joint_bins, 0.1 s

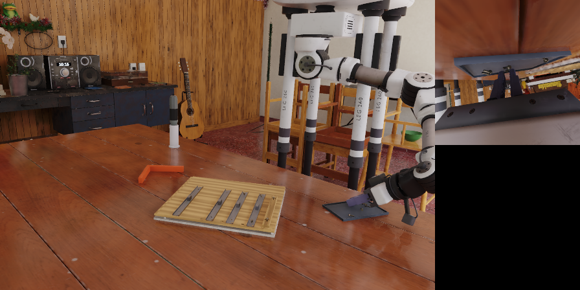R joints -94 83 117 79 -137 -90 -55, 516 281 19, -13 -81 -57, 99 -15 0, 11. Torso joints 660. Base. Camera 1497 557 439, -76 -60 -27, -62 78 2

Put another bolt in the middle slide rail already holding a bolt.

128 128 128 128 128 128 128 19 128 128 128 128
